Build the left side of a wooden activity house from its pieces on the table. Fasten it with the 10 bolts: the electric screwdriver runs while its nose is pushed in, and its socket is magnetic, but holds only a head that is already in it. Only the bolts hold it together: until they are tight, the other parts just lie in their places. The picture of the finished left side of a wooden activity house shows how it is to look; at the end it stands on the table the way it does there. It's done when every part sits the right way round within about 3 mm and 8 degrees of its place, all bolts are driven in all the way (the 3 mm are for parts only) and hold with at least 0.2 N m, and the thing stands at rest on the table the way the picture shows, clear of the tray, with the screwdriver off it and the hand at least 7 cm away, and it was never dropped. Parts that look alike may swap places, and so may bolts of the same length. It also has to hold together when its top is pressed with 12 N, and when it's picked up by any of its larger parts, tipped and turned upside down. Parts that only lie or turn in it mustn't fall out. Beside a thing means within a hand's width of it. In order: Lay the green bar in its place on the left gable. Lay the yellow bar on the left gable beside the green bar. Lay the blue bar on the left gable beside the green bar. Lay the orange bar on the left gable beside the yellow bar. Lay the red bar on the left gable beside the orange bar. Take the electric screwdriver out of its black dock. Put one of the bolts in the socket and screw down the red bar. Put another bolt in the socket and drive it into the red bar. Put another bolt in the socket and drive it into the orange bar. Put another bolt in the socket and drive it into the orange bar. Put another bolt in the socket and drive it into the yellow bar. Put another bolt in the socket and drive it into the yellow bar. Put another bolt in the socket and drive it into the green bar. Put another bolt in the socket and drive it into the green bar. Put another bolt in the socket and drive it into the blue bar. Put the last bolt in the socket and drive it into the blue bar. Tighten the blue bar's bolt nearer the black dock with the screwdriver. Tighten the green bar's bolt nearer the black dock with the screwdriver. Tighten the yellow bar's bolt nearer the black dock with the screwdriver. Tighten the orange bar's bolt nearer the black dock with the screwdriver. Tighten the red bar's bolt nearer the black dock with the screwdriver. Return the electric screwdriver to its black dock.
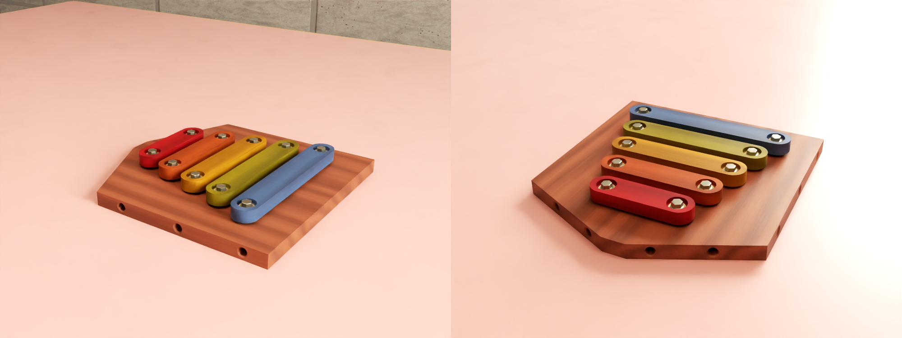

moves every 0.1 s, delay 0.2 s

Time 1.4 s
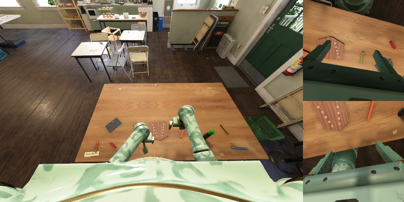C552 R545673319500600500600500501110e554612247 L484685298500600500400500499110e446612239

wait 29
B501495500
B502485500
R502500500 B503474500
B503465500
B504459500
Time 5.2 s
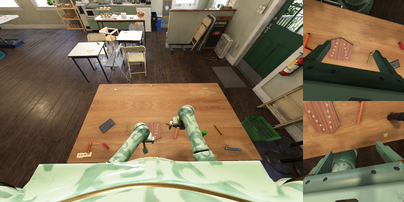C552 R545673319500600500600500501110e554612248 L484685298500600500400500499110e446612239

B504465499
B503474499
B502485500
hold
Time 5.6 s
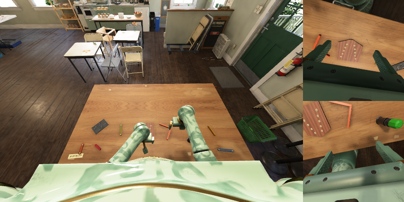C552 R544673319500600500600500501110e553612247 L483685298500600500400500499110e445612239

hold
hold
hold
hold
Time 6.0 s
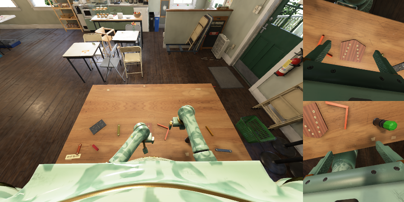C552 R545673319500600500600500501110e555612247 L484685298500600500400500499110e446612239

hold
hold
hold
hold
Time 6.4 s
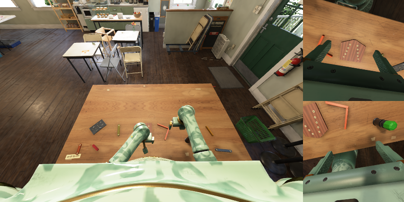C552 R545673319500600500600500501110e554612247 L483685298500600500400500499110e446612239

hold
hold
hold
hold
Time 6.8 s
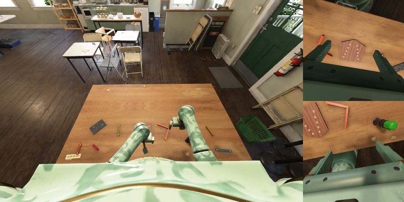C552 R545673319500600500600500501110e554612247 L484685298500600500400500499110e446612239

hold
hold
hold
hold
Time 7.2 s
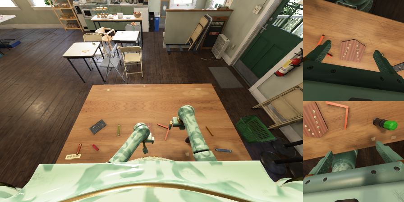C552 R545673319500600500600500501110e554612247 L484685298500600500400500499110e446612239

L499500500500500500460
L494500503500501500460
L486499506500501500460
L475498512500502500468
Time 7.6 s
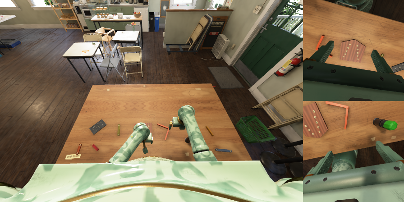C552 R545673319500600500600500501110e554612247 L483685298500600500400500499082e446612239

L466498516500503500500
L459498520500503500500
L457498521500503500500
L457497522500504500500
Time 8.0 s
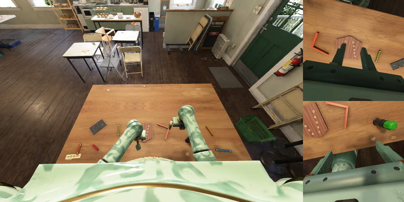C552 R545673319500600500600500501110e554612247 L472685304500600500400500503038e441612241

L457497522500504500500
L457497522500504500500
L456497522500503500500
L454498522500503500500
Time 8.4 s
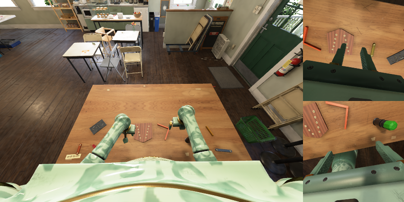C552 R545673319500600500600500501110e554612247 L454684313500600500400500508038e431611246

L455497523500504500500
L458497522500504500500
L462497520501503500500
L471498514501502500500
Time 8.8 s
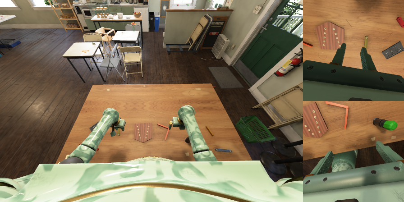C552 R545673319500600500600500501110e554612247 L436683322501600500401501513038e423609253

L481499509
L491499504500501501500
hold
hold
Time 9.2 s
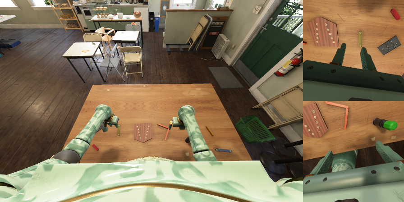C552 R545673319500600500600500501110e555612247 L425682328501600500401501516038e417606259

hold
hold
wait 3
Le492497502
Le482492506
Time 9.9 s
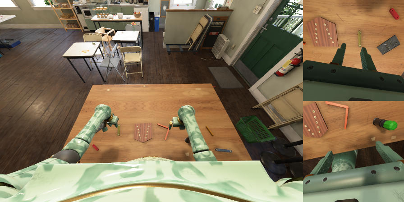C552 R545673319500600500600500501110e554612247 L425682328500600500401500516038e417605259

L500499500e475488509
Le475486511
Le477485512
Le479483513
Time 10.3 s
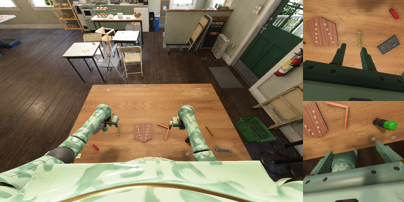C552 R545673319500600500600500501110e554612247 L425682328500600500401500516038e411603261

Le481483514
Le483482515
Le485482516
Le488481517
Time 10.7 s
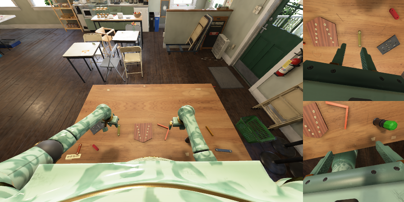C552 R545673319500600500600500501110e554612247 L425682328499600500401499516038e402596266

Le490481517
Le492481517
Le495482517
Le496481517
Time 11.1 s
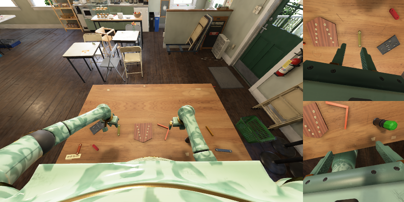C552 R545673319500600500600500501110e554612247 L425682328500600500401500516038e397589273

Le498481518
Le500485515
hold
hold
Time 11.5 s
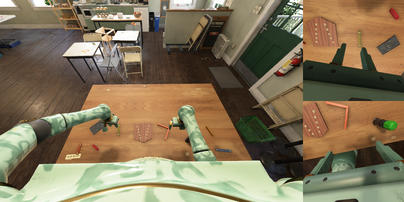C552 R545673319500600500600500501110e554612247 L425682328500600500401500516038e396581280

L500500499
hold
hold
hold
hold
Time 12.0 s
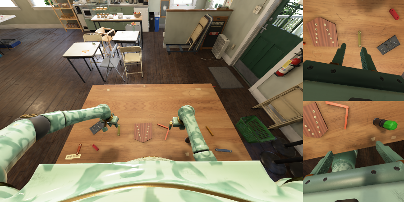C552 R545673319500600500600500501110e554612247 L425682328500600500401500516038e396579282

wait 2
Re517500503
Re533498507
R501500500e541495511
R500500500e542492514
Re541489517
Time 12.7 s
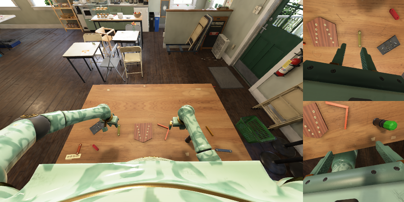C552 R545673319500600500600500501110e561611249 L425682328500600500401500516038e396579282

Re539486519
Re536483521
Re533481522
Re529479524
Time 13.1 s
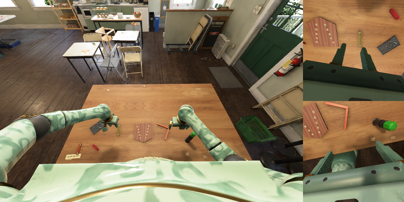C552 R544673319501600500600499501110e577607255 L425682328500600500401500516038e396579282

Re526477525
Re522476526
Re519475526
Re515475526
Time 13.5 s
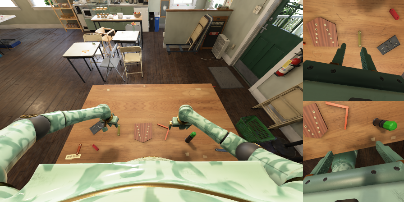C552 R544673319501600500600499501110e589599265 L425682328500600500401500516038e396579282

R500499499e511474526
Re508474526
R501499499e504480519
hold
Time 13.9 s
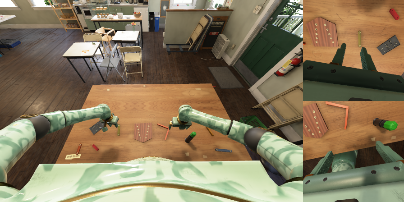C552 R544673319500600500600500501110e595589275 L425682328500600500401500516038e396579282

hold
hold
hold
hold
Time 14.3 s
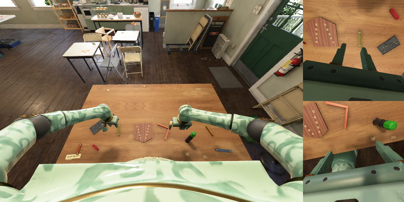C552 R545673319500600500600500501110e596584280 L425682328500600500401500516038e396579282

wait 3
R500501499 L500500499
R500504500e500506498 L500504499e499506498
R500509500e500514497 L500509499e499515495
R500516499e500521496 L500516499e499523494
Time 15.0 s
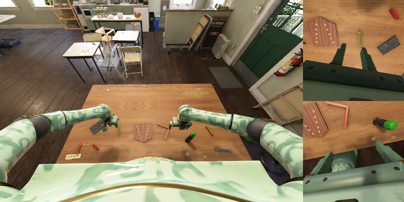C552 R545673319500600500600500501110e596584280 L425682328500600500401500516038e396579282

R500521499e500526496 L500520500e499527494
R500526500e500531496 L500526500e499532494
R500529500e500535496 L500530500e499537494
R500533500e501539496 L500533500e499540495
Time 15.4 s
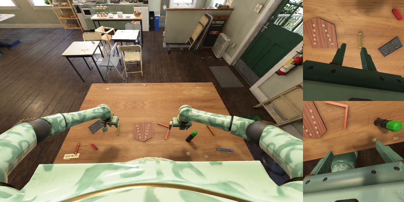C552 R545673319500600500600500501110e596585279 L425682328500600500401500516038e396580280

R500535500e502542498 L500535499e497543496
R500537499e504545499 L500537500e494545497
R500536499e507548501 L501537500e491547498
R499535500e510549502 L500536500e486548499
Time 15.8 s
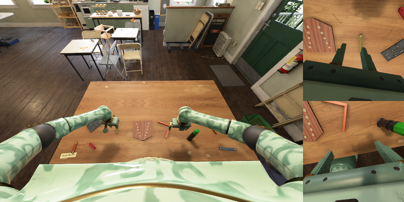C552 R545677319500600500600500501110e594588276 L425686327500600500401500516038e398585277

R499532500e512549504 L500533501e482548500
R500529500e515549505 L500530501e479547500
R500526500e517547506 L501526501e477545501
R500520501e518542507 L501521501e476541501
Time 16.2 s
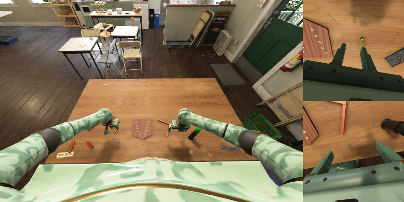C552 R545682318499600500600501501110e591592273 L425691327501600501401501516038e402590274

R499514500e518537507 L501514502e476535501
R500507500e516529506 L501508502e477527501
Re514521505 L500503501e481519501
R500500500e510513505 Le486512502
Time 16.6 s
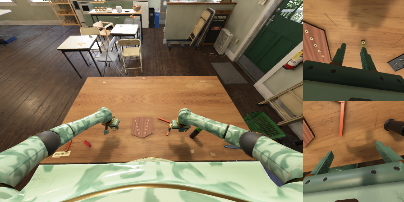C552 R545679318500600500600500501110e591593271 L425688327500600501401500516038e401590272

hold
hold
hold
hold
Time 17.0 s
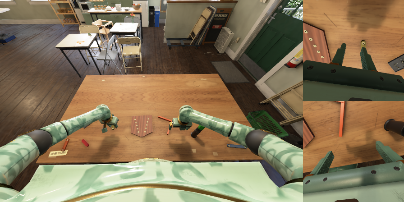C552 R545672317500600500600500501110e595591272 L425682326500600500401500516038e396588272

hold
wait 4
R500499500 L500499500
Re503504501 Le495504499
hold
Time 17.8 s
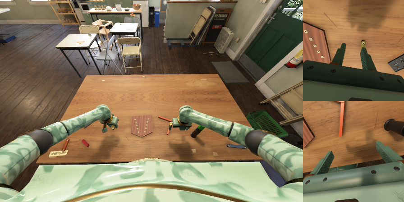C552 R545673317500600500600500501110e595591272 L425682327500600500401500516038e396589272

Re505508501 Le493507499
hold
Re506509502 Le492508499
Re506509502 Le491508500
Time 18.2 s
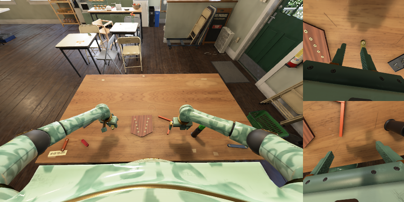C552 R545670317500600500600500501110e596590273 L425679327500600500401500516038e394587272

Re506512502 Le490510499
Re506510503 Le491509500
Re506511503 Le491510500
Re506512503 L500499499e490510500
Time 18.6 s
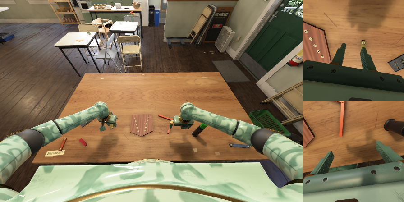C552 R545664317500600500600500501110e598588273 L425673326500600500401500516038e391585271

R500499500e506512504 Le490511500
Re507513505 Le490512501
Re507513505 Le491513501
Re506514505 Le491513501
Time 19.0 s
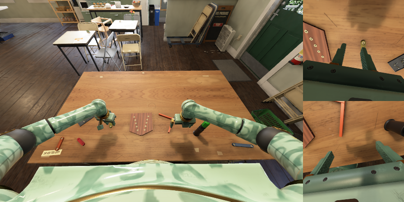C552 R545656316500600500600500501110e601586273 L425666325500600500401500516038e387582270

Re506514506 Le491513502
Re506514507 Le491513502
Re506514507 Le491513503
Re506515508 Le491514503
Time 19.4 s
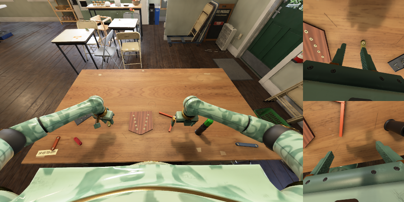C552 R545647314500600500600500501110e604582274 L425657323500600500401500516038e383578269

Re506515509 Le491514503
Re506514509 Le491514503
Re506514510 Le492514504
Re505514510 Le492514504
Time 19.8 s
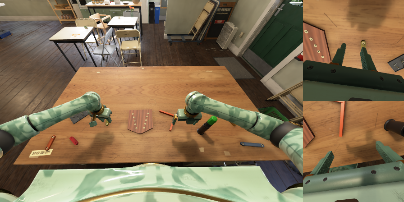C552 R545637312500600500600500501110e607578275 L425647321500600500401500516038e379574268

Re505513511 Le492514504
Re505513511 Le492514505
Re505512511 Le493514505
Re504512512 Le493513505
